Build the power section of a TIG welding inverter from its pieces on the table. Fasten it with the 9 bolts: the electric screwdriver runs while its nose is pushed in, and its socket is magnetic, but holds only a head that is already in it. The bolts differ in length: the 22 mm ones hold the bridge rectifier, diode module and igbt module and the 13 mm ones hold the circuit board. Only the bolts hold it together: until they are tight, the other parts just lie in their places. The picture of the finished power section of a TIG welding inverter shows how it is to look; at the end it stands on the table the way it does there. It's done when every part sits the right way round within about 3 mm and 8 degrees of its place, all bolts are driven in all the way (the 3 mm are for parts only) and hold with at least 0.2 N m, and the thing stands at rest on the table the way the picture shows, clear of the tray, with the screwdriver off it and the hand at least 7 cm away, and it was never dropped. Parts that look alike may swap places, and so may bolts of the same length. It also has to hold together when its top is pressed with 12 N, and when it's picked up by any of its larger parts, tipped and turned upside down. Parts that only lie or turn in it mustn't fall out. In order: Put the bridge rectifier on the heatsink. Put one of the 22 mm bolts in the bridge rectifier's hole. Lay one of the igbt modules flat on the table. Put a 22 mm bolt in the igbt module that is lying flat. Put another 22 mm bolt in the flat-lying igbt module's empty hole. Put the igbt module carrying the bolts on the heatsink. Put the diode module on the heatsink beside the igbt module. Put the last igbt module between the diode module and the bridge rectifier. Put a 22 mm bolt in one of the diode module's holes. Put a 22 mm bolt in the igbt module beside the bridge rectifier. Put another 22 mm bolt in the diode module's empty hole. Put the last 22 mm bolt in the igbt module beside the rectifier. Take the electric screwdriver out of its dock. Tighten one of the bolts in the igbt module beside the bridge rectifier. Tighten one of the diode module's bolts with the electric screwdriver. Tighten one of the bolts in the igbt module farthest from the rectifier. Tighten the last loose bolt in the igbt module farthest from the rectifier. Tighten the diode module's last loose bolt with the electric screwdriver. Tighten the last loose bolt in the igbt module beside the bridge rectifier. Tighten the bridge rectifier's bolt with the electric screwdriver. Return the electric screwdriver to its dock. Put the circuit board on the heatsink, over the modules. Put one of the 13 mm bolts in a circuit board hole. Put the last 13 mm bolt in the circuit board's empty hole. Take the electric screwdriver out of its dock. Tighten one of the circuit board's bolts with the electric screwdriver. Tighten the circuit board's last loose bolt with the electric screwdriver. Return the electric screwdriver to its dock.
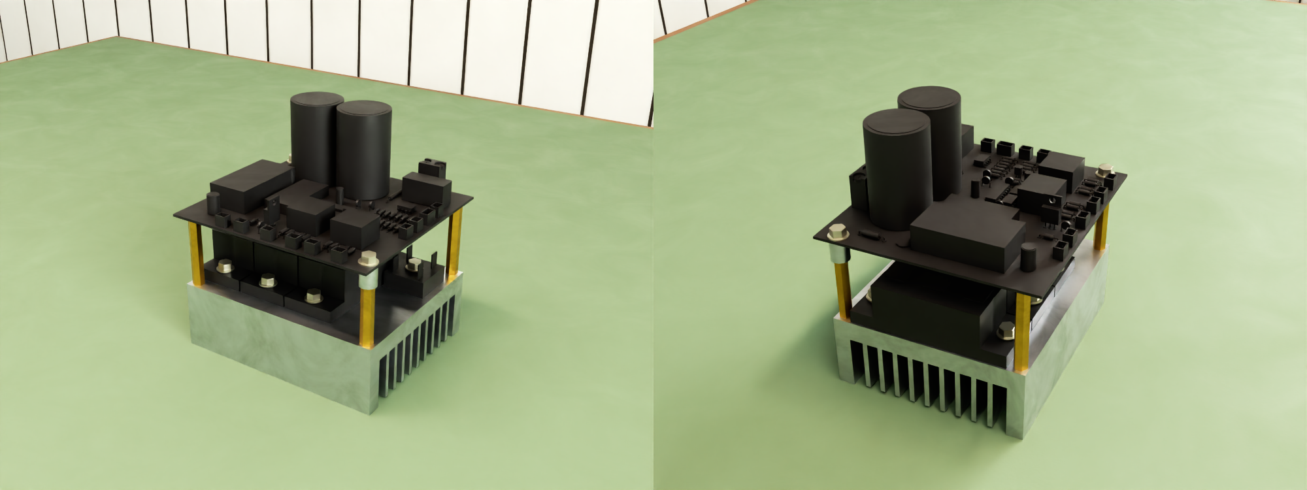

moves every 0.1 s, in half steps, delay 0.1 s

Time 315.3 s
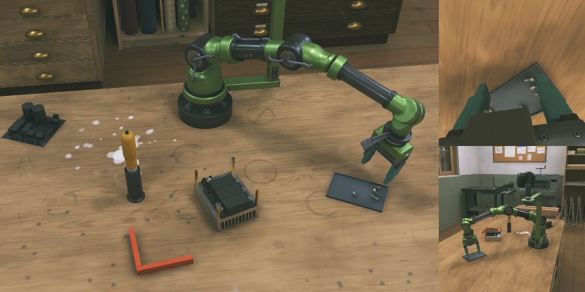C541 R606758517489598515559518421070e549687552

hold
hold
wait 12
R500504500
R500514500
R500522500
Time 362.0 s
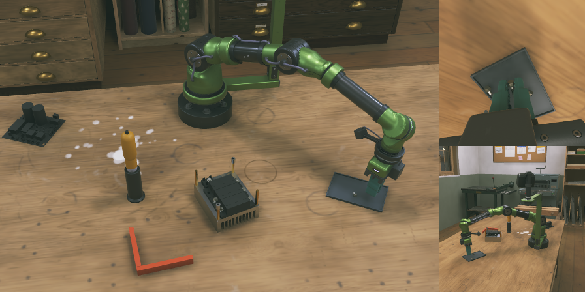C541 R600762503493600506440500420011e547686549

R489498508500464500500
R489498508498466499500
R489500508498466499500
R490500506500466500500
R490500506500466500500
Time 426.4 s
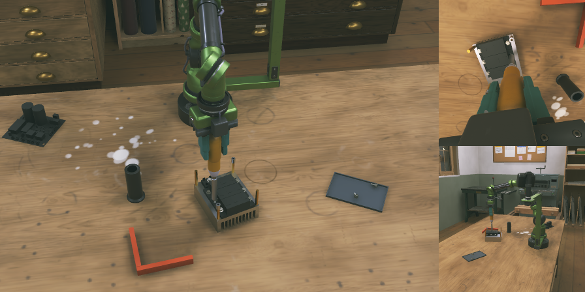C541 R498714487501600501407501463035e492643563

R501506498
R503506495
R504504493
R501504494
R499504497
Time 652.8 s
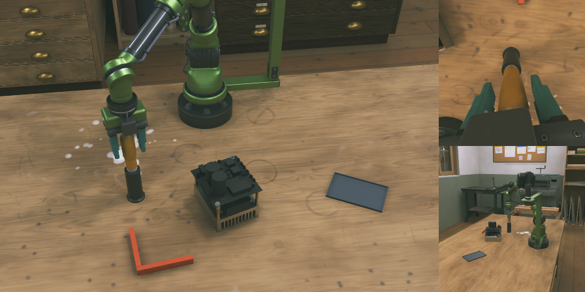C541 R446728505500600501407500463055e488643564

R500498500500500500460
R500498500500500500460
R498500499500500500460
R500500500500500500460
R500500500500500500465
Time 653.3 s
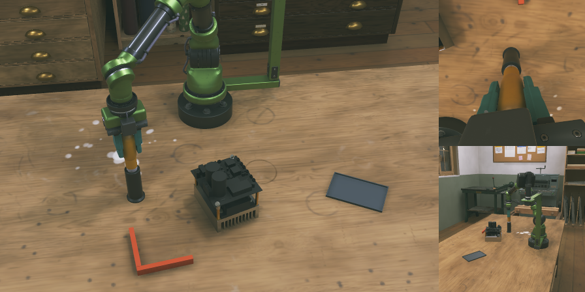C541 R446728505500600501407501463034e488643564

hold
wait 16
R498496499
R500490500
R500476500
R503460499
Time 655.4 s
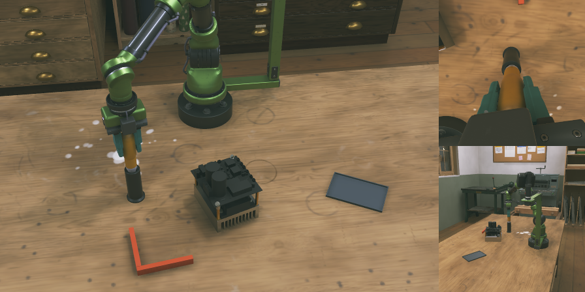C541 R446727505500600501407500463034e488643564

R503444499
R501432498
R501424498
R501422498
R511426501500504500500
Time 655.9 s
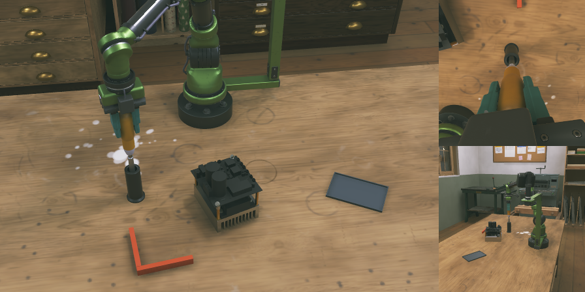C541 R446710505500600501407500463034e488641569

R527436505500508500500
R551454506500512500500
R571470507500516500500
R583480509500518500500
R588484512500520500500
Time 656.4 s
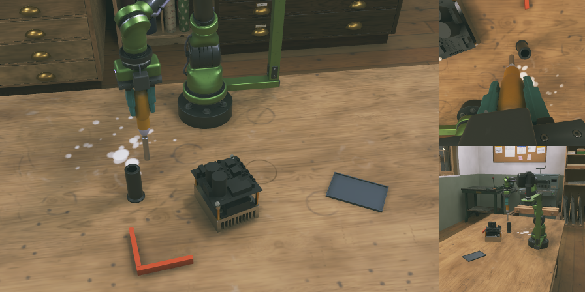C541 R459697506499600500404500473034e490639576

R593486512501522498500
R594484510499522497500
R591486511500522500500
R590490513500522500500
R590490513501522498500
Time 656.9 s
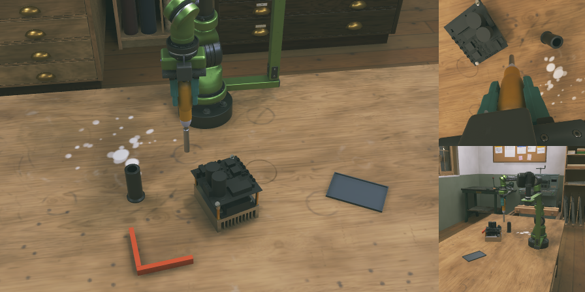C541 R484693509499600501400499493034e491637586

R593488512501522498500
R588492509500520500500
R577498508498518499500
R555508506498514499500
R534518504500508500500
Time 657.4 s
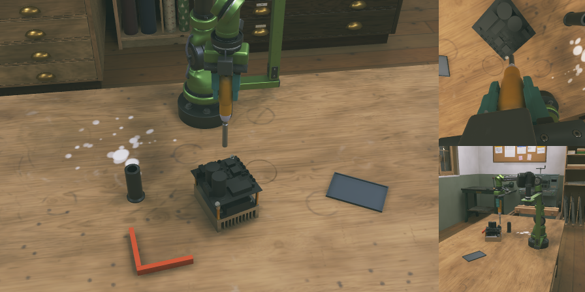C541 R506692512499600500401499512034e492637589

R517520502
R505514498501502498500
R501508498
R498502499500500500500
hold
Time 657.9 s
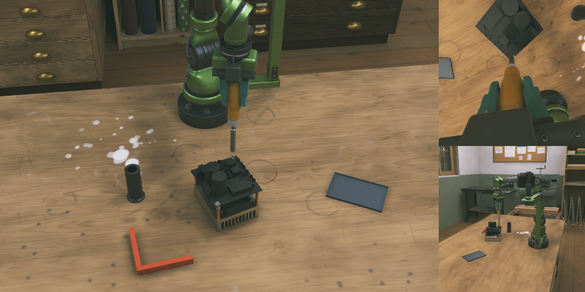C541 R510696512500600501401500515034e493637588

hold
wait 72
R500502504
R500510513
R501516516
R501520512
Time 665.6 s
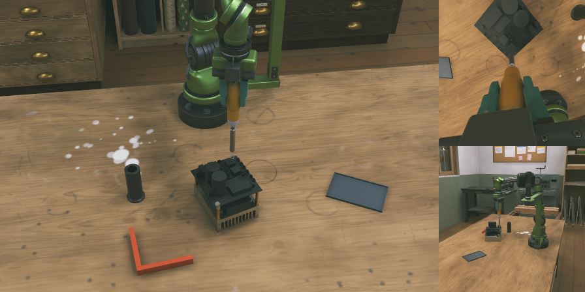C541 R509698514500600500401500514034e492637590

R499520506
R499516502
R500512500
R500508500
R500504500
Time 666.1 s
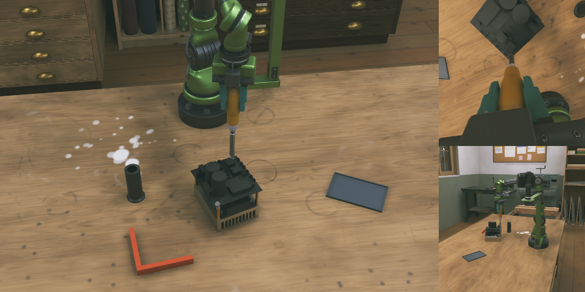C541 R509703515500600500401500514034e492637591

R497502501
R491502500500500496500
R484502501499500488500
R472504502498500481500
R463506501499500475500
